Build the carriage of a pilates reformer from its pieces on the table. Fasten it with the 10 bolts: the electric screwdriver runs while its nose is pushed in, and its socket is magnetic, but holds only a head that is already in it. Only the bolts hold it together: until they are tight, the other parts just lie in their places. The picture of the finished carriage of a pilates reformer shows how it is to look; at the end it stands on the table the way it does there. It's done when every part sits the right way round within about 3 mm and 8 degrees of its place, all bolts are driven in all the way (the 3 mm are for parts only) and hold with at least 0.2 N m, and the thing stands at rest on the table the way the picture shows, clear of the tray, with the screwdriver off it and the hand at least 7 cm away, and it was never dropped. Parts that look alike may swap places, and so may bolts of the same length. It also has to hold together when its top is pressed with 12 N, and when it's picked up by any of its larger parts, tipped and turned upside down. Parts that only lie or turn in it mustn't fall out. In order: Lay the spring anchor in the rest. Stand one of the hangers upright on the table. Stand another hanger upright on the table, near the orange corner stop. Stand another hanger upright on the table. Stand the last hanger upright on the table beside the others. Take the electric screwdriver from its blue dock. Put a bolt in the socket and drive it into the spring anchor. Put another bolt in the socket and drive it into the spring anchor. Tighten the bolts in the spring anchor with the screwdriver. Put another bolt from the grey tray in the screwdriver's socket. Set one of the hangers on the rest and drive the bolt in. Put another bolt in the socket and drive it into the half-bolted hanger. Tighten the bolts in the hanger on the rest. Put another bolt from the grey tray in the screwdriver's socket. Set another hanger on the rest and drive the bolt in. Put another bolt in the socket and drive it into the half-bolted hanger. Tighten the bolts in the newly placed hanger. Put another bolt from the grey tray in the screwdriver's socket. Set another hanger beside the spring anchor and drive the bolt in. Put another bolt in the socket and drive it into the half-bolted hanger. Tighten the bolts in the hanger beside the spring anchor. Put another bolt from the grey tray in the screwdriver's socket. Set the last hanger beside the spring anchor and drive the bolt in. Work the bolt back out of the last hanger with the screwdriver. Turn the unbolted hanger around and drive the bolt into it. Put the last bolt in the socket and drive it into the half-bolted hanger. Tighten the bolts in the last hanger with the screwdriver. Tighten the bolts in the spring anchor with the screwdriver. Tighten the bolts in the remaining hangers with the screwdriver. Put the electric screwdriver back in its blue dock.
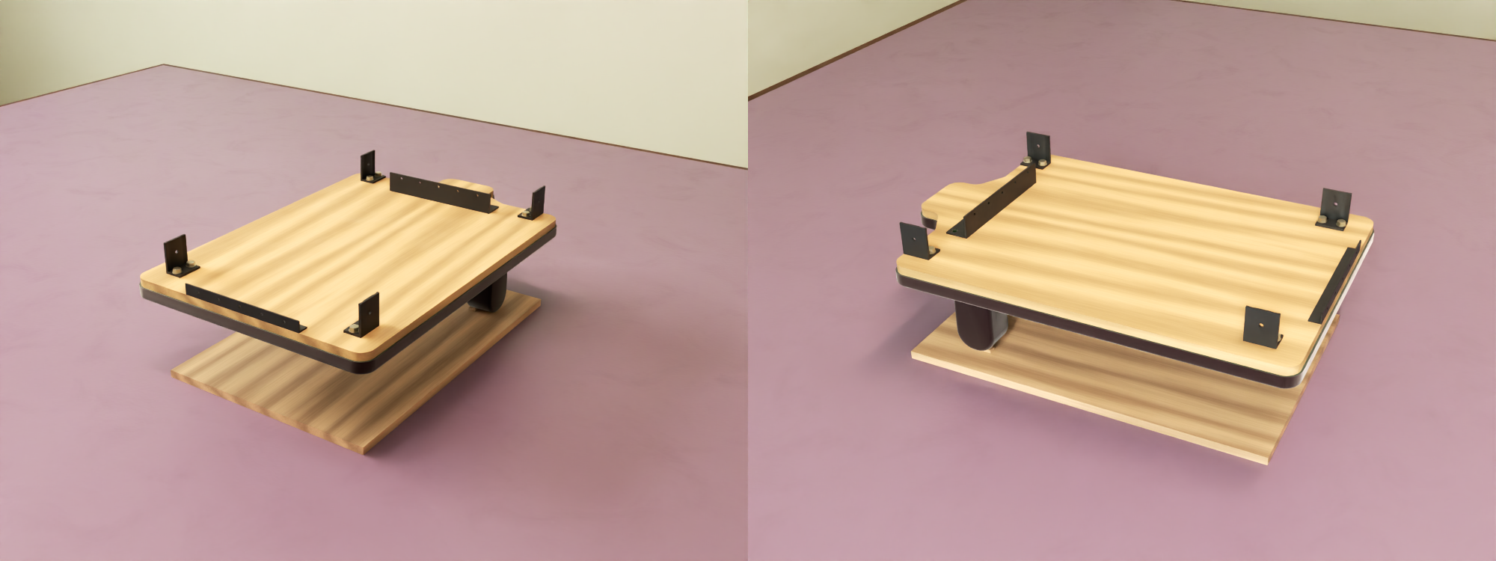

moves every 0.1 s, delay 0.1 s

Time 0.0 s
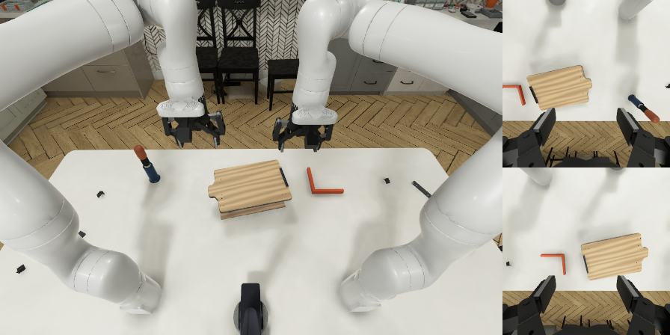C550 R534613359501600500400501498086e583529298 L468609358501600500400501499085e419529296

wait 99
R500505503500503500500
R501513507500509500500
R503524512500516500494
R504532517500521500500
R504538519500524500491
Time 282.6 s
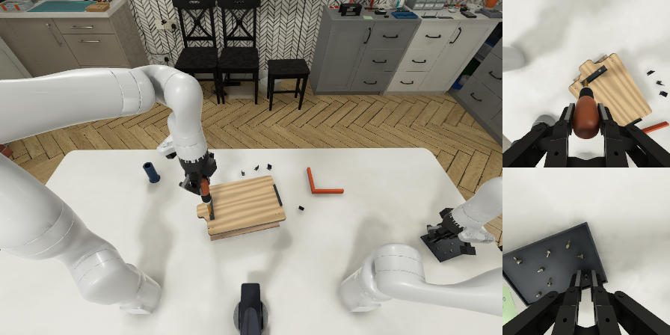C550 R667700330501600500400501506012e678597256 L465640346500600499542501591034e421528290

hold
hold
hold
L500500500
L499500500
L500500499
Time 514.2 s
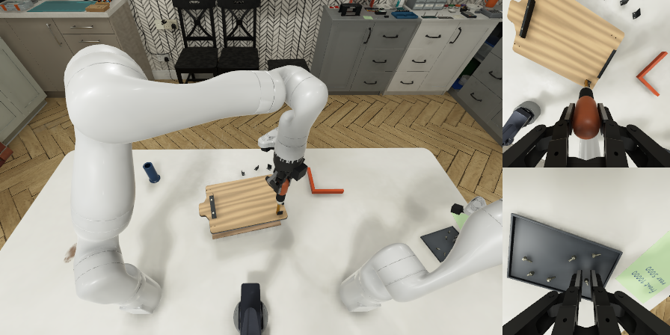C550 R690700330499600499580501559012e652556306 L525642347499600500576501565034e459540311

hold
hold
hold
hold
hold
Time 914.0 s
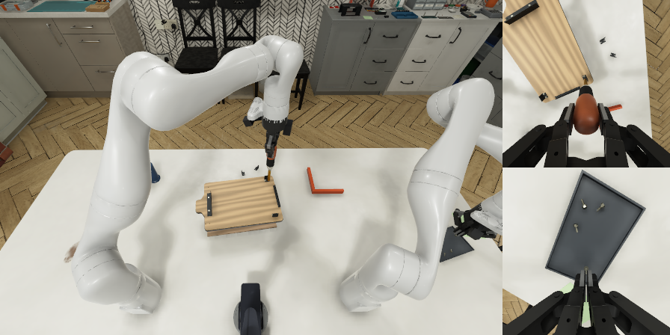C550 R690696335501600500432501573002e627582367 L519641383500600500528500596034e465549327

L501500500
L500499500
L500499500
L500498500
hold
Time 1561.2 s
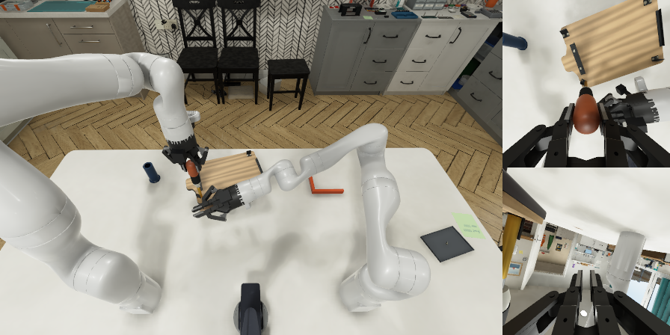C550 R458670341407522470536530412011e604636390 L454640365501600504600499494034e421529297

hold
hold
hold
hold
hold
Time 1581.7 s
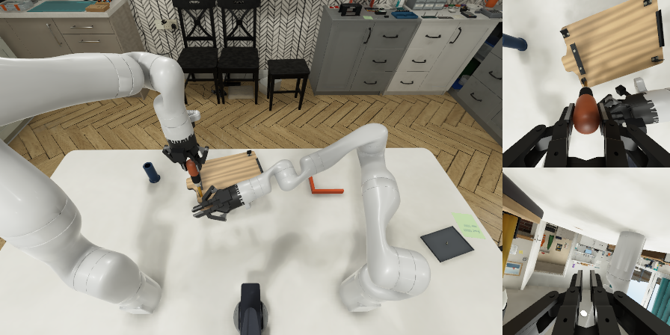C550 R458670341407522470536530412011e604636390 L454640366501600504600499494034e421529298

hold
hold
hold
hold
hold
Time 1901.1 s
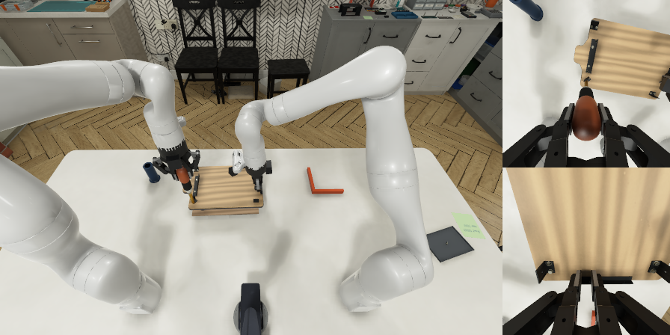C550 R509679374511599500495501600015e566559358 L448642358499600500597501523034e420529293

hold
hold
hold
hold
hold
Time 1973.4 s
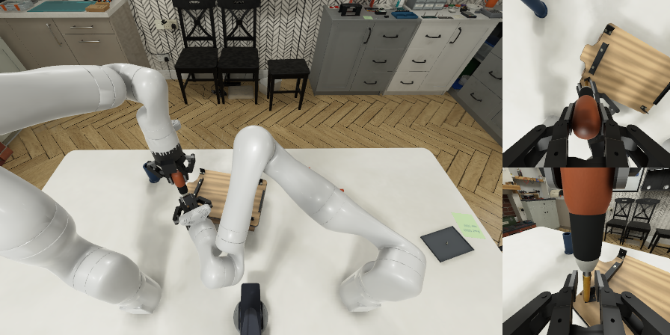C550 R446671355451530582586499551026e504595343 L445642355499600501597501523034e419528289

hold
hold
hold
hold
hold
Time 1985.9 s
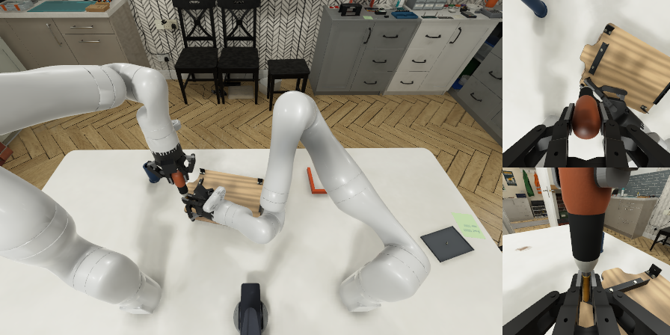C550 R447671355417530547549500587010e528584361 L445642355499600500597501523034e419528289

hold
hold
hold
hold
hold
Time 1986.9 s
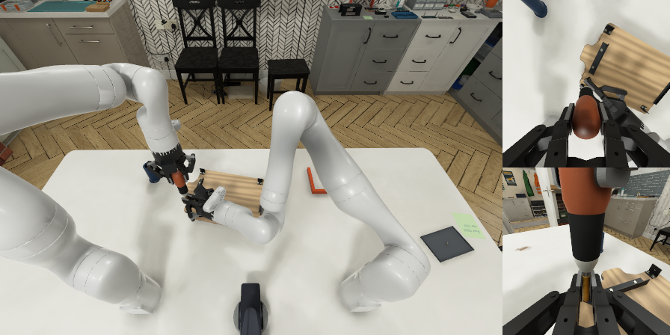C550 R447671355417530547549500587010e528584361 L445642355499600500597501523034e419528289

hold
hold
hold
hold
hold
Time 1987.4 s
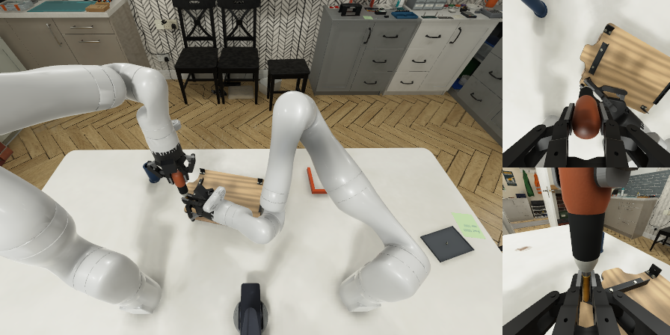C550 R447671355417530547549500587010e528584361 L445642355499600500597501523034e419528289

hold
hold
hold
hold
R500500500500499500500
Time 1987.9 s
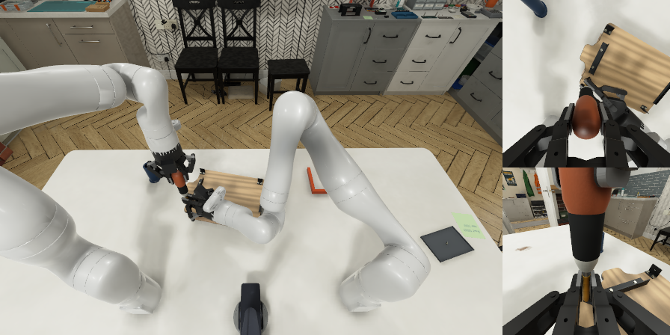C550 R447671355417530547549500587010e528584361 L445642355499600500597501523034e419528289

R500500500500496500500
R499500500500492500500
R499500500500488500500
R500500500500486500500
R500500500500486500500
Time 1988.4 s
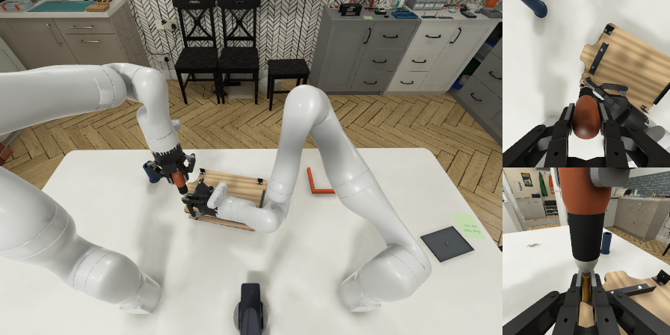C550 R446671355411530534536500593010e536583365 L445642355499600500597501523034e419528289

R500499500500486500500
R500499500501486500500
R500500500501487500500
R501500500500487500500
R501500501500488500500
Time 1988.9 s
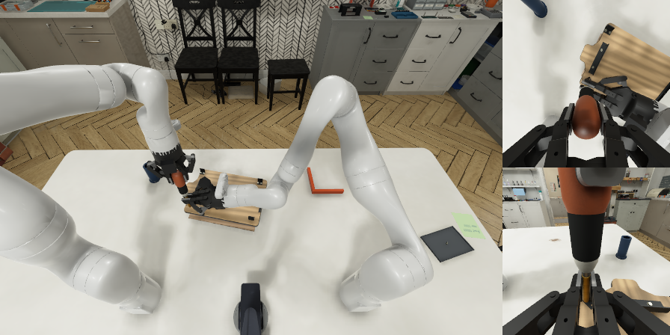C550 R446671356405530510510500599010e554582373 L445642355499600500597501523034e419528289

R501500501500489500500
R501500501500490500500e529513513
R501500500500491500500
R502500501500492500500
R502499500500492500500
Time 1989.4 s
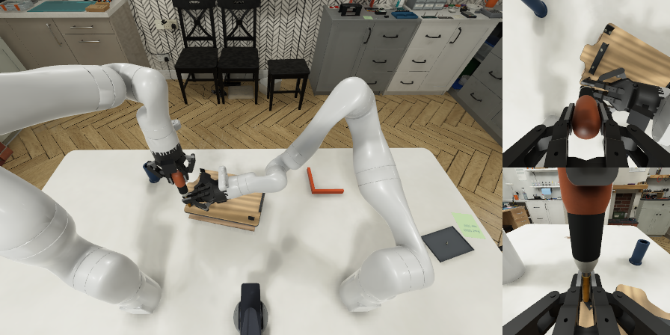C550 R446671356405530490490500599010e570588380 L445642355499600500597501523034e419528289

R502500502500493500500
R501500502500495500500
R501500502500496501500
R501500502500497501500
R501500502500497500500
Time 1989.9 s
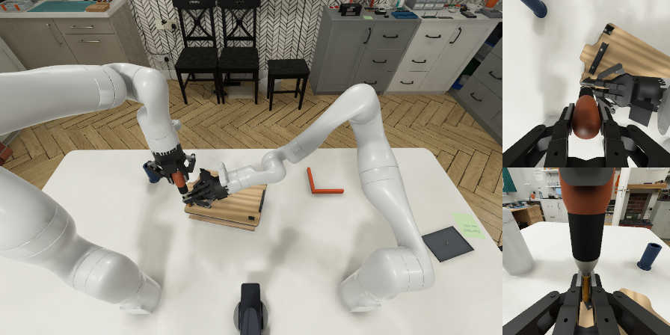C550 R446671356407530479478500598009e578596385 L445642355499600500597501523034e419528289

R501500502500497500500e505506502
R501500502501496500500
R501500502501496501500
R500500502500495500500e494495498
R500499502500494500500
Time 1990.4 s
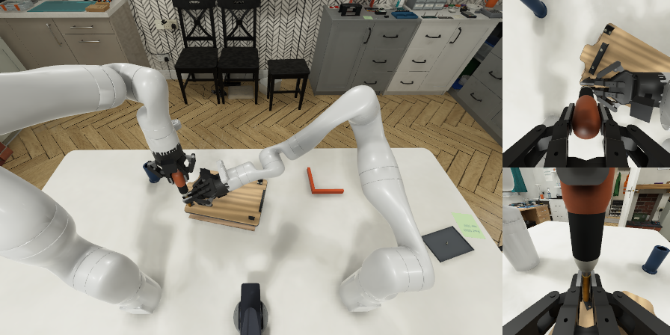C550 R446671356409530472471500596010e579598385 L445642355499600501597501523034e419528289

R500500502500492500500
R499499502500490500500
R499499502501487500500
R499499502501485500500
R499499501500484500500
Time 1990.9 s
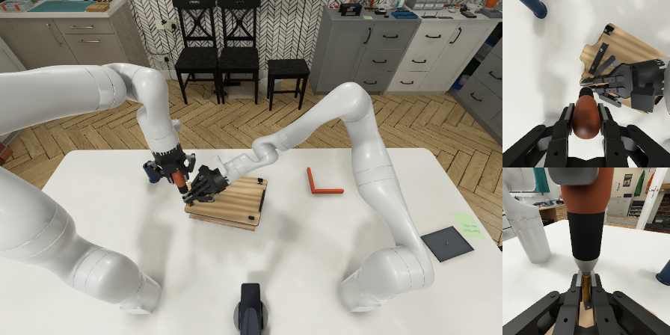C550 R446671356416530454452500588010e570593382 L445642355499600501597500523034e419528289

R499499501500484500500
R499499501500485501500
R499500501500488500500
R499500501500491500500
hold
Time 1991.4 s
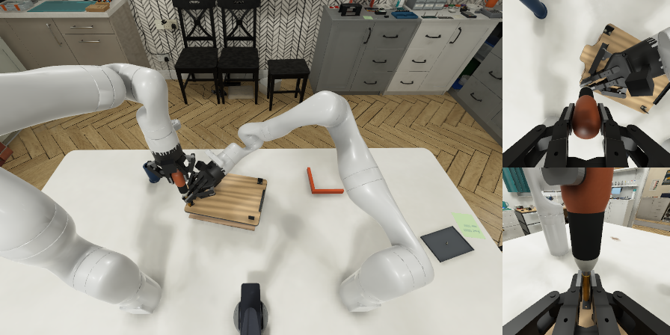C550 R446671357431530435431500573010e556597381 L445642355499600501597500523034e418528289

hold
R499500501500500500500
hold
hold
hold
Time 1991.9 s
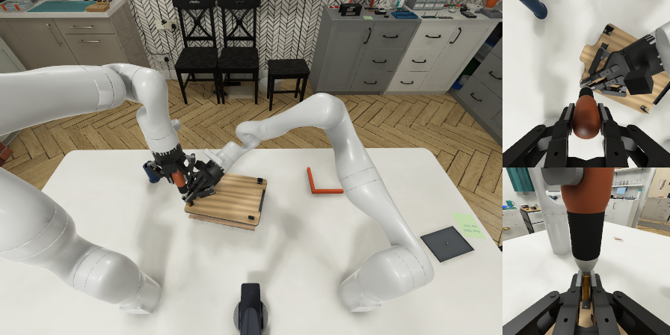C550 R446671357434530432428500570010e553598381 L445642355499600501597500523034e418528289

hold
hold
R499500501500500501516
hold
hold
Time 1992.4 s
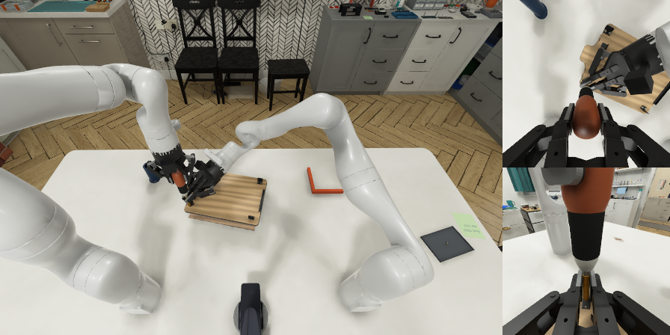C550 R446671357434530432428499569010e553598381 L445642355499600501597500523034e418528289

hold
hold
R500499499
hold
hold
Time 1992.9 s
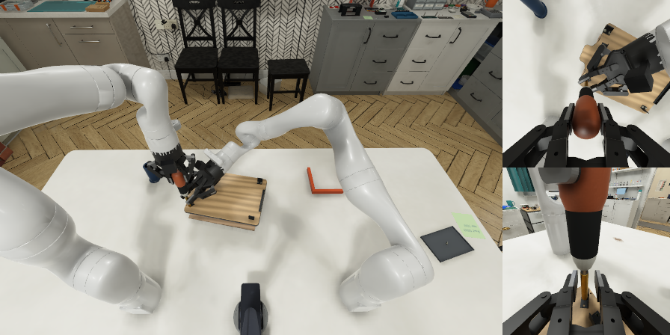C550 R446671357434530432428499569026e553599381 L445642355499600501597500523034e418528289

hold
hold
hold
hold
hold
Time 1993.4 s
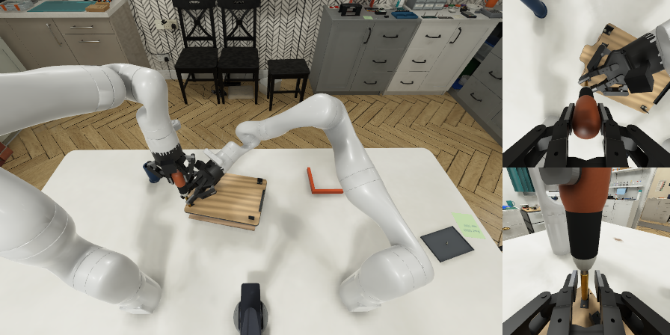C550 R446671357433530432428499569026e553599381 L445642355499600501597500523034e418528289

hold
hold
R500500500500501500500
R500500500500504500500
R500499500500508500500e516492502
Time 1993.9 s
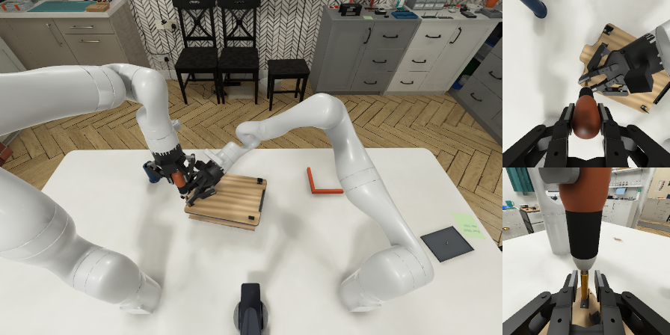C550 R446671357433530432429499570026e553598381 L445642355499600501597500523034e418528289

R500499500500512500500
R500499499500516500500
R501500500500518500500
R502500500500518500500
R502500501500517500500
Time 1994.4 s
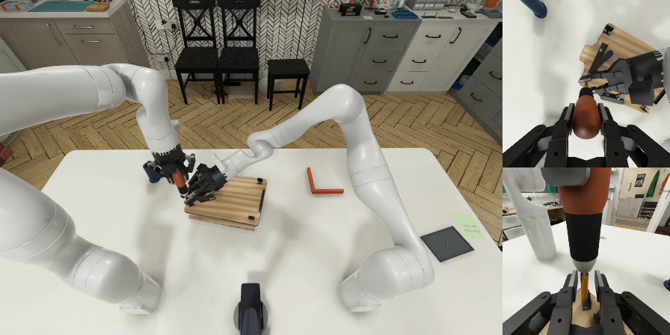C550 R446671357418529451449499586026e565593382 L445642355499600501597500523034e418528289

R501500500500515500500e531509508
R501501500500512499500
R501500500500509499500
R501500500500507500500e521520508
R501501500500506500500
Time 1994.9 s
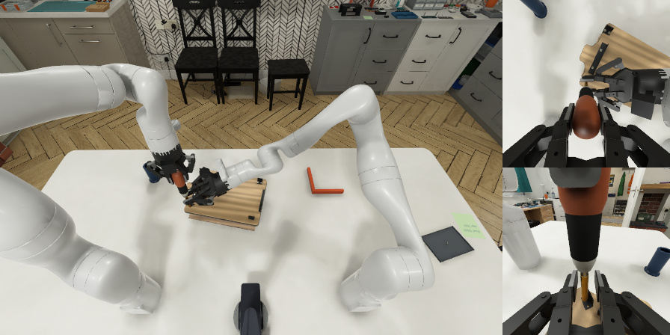C550 R446671356409530471469500595026e578597385 L445642355499600501597500523034e418528289

R500500501500505500500
R500499499500505500500
R501500499500504500500
R500499498500504500500
R500499500500504500500
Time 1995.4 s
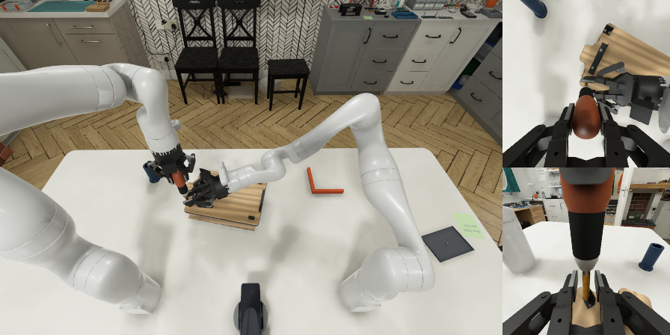C550 R447671356407530478477500597026e585606388 L445642355499600501597500523034e419528289

R499500500500504500500
R500501500500505500500
R499499500500506501500
R500500500500507500500
R499501501500508500500
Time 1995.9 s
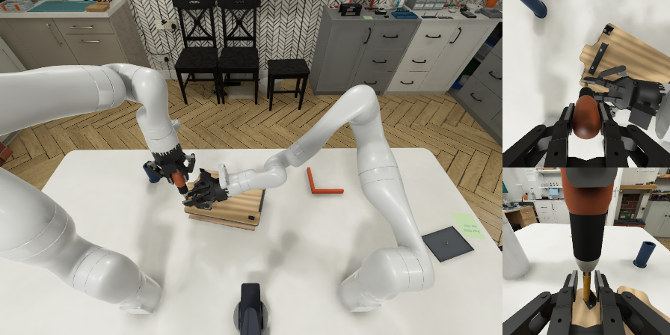C550 R447671356405530487486500599026e579597385 L445642355499600501597500523034e418528289

R499500500500509500500
R500500500500511500500e466476484
R500499500501513500500
R499499499501513500500
R499500500500514500500
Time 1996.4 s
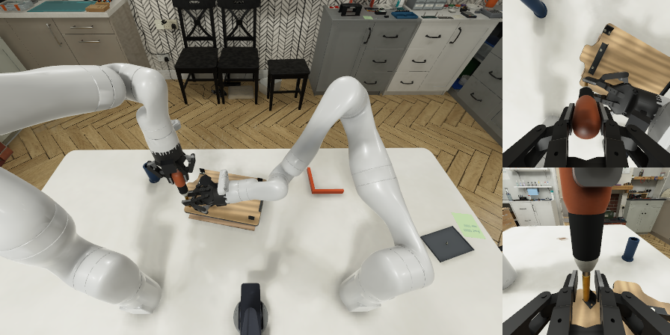C550 R447671356405530505505499600026e564586378 L445642355499600501597500523034e418528289

R499500499500515500500
R499500498500516500500
R499500499500517500500
R499500499500517500500
R499501499500517500500
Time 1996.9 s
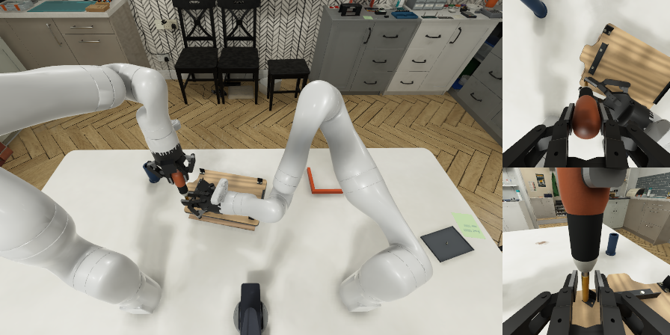C550 R447671356410530530532500595026e545584371 L445642355499600501597500523034e418528289

R499501498500517500500
R498500498500518500500
R498499499500518500500e459512476
R498500498500518501500
R499501498500519500500
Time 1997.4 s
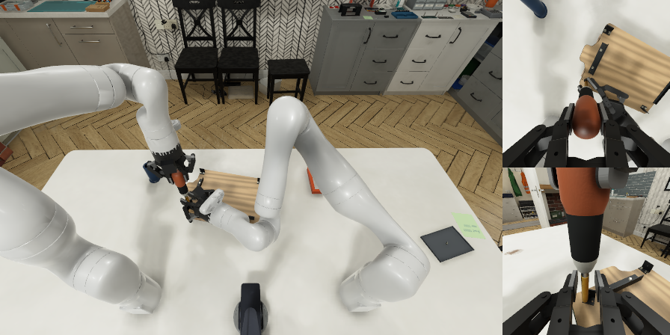C550 R447670356421530554556499583026e525587360 L445642355499600501597500523034e418528289

R498500498500519500500
R498500498500519501500
R499500498500518501500
R498499498500515500500
R498500499500511500500
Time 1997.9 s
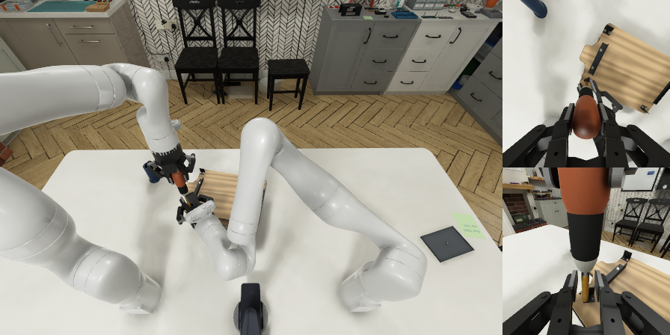C550 R447670355445530578582499558026e508592347 L445642355499600501597500523034e419528289

R499500499500506501500e491502490
R499500499
hold
hold
hold
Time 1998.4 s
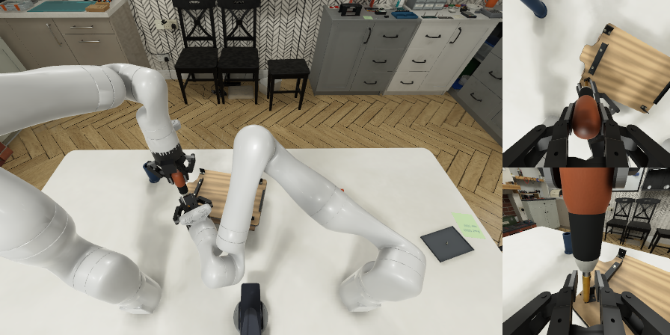C550 R446671355451530582586499551026e504593343 L445642355499600501597500523034e418528289

hold
hold
hold
hold
hold
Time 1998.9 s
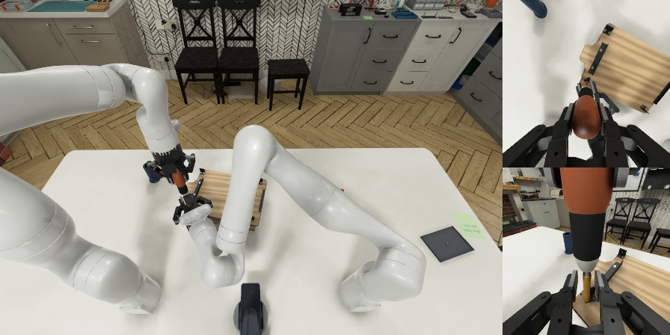C550 R446671355451530582586499552026e504594343 L445642355499600501597500523034e418528289

hold
hold
hold
hold
hold
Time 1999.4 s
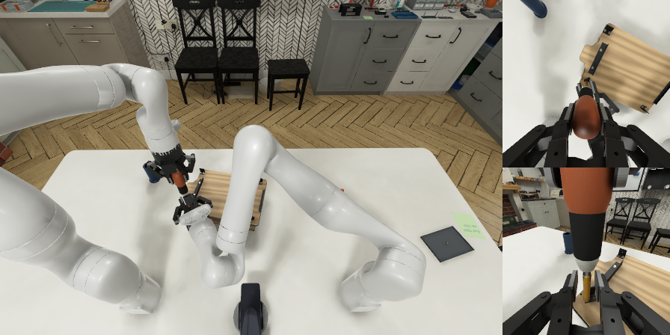C550 R446671355451530582586499552026e504594343 L445642355499600501597500523034e418528289

hold
hold
hold
hold
hold
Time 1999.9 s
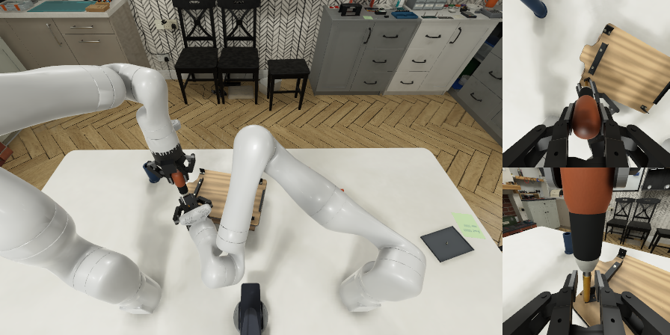C550 R446671355451530582586499552026e504594343 L445642355499600501597500523034e418528289

hold
hold
R500500500500500500474
Re500495496
R500500500500499500500
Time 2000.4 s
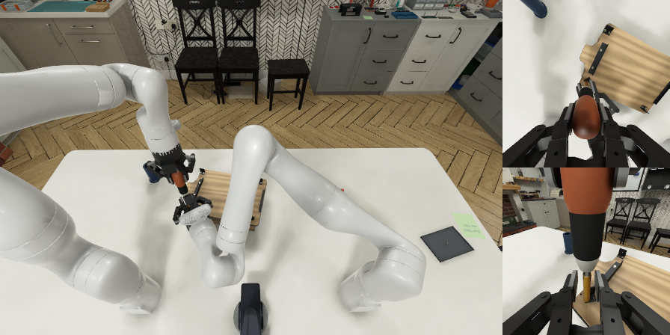C550 R446671355451530582586500552026e504594343 L445642355499600501597500523034e418528289

R500500500500496500500e504488497
R500500500500491499500
R500500500500487499500
R500500500500484500500
R500500500500483499500
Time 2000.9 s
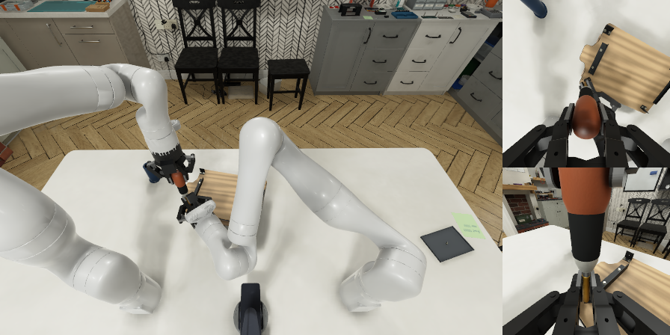C550 R446671355441530575579499562010e508588344 L445642355500600501597500523034e418528289

R501500500499483499500
R501500500500484499500
R501500500500484499500
R501501500500484499500
R500501500500484499500
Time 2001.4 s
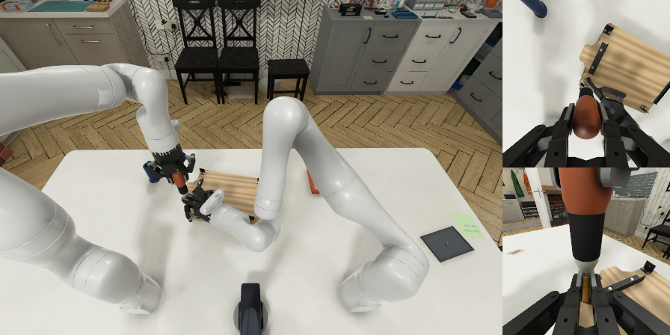C550 R446671355419530550553500585010e522583355 L445642355499600501597500523034e418528289

R500501500500485499500
R500501500500486499500
R501500500500486500500
R501500500500486500500
R501500500500486499500
